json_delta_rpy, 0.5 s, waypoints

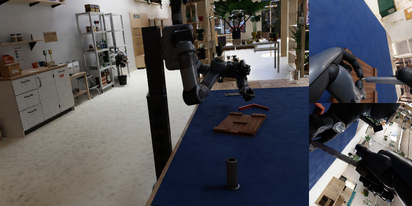R 468 -12 262, 86 -43 -26, 44 90 -5, 0, tips 66 96 78, 23 34 79, 6 28 68, -12 25 63. L 421 5 129, -58 -82 2, -69 50 53, 0, tips 17 -37 107, 25 -56 109, 6 -44 68, -13 -42 61. Base. Camera 38 -1691 576, -10 96 -25, 99 7 -11

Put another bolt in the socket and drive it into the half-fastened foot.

{"right": {"position": {"x": -0.7, "y": 0.3, "z": 0.8}, "rotation": {"roll": 0.1, "pitch": 0.2, "yaw": 0.0}, "thumb": {"thumb_x": 1.0, "thumb_y": -0.8, "thumb_z": 0.8}, "index": {"index_x": 0.0, "index_y": 0.3, "index_z": -7.6}, "middle": {"middle_x": 0.0, "middle_y": 3.4, "middle_z": -7.3}, "ring": {"ring_x": 0.0, "ring_y": 3.4, "ring_z": -6.4}}, "left": {"position": {"x": -0.2, "y": -0.1, "z": 0.3}, "grip": 0.05, "thumb": {"thumb_x": 0.0, "thumb_y": 4.7, "thumb_z": 0.0}, "index": {"index_x": 0.0, "index_y": -6.0, "index_z": 0.0}, "middle": {"middle_x": 0.0, "middle_y": 0.1, "middle_z": 6.2}, "ring": {"ring_x": 0.0, "ring_y": 1.0, "ring_z": 5.0}}}
